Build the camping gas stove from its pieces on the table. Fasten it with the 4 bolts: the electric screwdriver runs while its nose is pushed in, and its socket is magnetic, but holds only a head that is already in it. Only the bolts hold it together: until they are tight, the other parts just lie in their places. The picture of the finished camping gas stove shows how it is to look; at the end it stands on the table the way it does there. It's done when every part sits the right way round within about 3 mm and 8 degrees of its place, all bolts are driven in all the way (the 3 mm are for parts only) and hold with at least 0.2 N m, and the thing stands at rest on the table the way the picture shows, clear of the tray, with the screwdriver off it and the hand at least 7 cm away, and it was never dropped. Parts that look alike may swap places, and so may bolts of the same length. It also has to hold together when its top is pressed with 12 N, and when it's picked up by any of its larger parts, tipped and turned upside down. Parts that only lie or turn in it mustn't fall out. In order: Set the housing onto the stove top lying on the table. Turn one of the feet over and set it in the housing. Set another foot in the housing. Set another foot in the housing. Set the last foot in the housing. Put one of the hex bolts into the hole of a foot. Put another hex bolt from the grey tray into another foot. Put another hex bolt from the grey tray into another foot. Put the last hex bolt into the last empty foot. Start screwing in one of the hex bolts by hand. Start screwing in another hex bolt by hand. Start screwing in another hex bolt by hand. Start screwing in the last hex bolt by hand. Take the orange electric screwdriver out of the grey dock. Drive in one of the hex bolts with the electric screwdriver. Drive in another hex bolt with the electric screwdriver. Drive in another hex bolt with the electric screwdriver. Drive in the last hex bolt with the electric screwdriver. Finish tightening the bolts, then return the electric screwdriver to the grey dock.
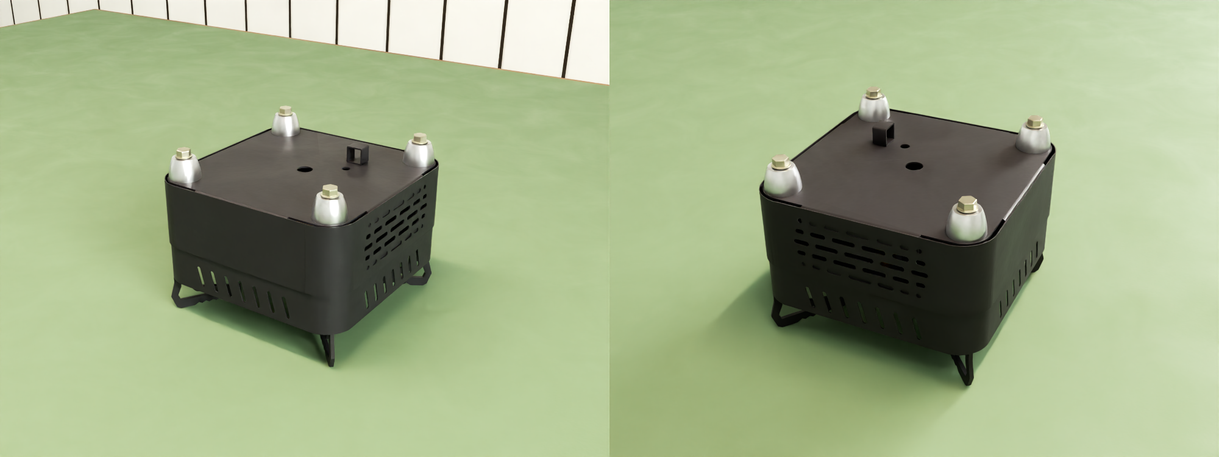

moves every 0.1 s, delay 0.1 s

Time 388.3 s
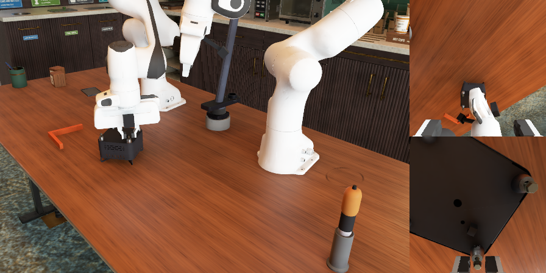C525 R441626515500600500594500534020e433501605 L488573517483598501492500400080e615504531

R500486501500462500500
R500485500500454500500
R500490499500451500500
R500498500500451500500
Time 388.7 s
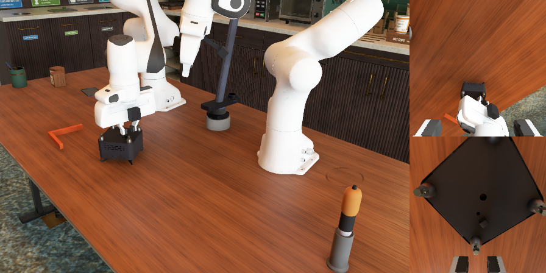C525 R441621515500600500558500581020e430499609 L488573517483598501492500400080e615504531

R500501500500451500500
R499500499500451500500
R500499499500451500500
R500500502500451500500e487502502
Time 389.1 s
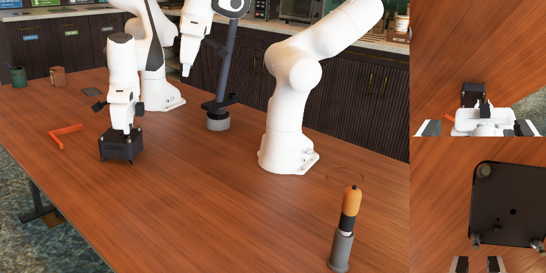C525 R440621515500600500487500599020e426500609 L488573517483598501492500400080e615504531

R501500508500451500500
R501499515500452500500
R504497523500451500500
R505497529500451500500
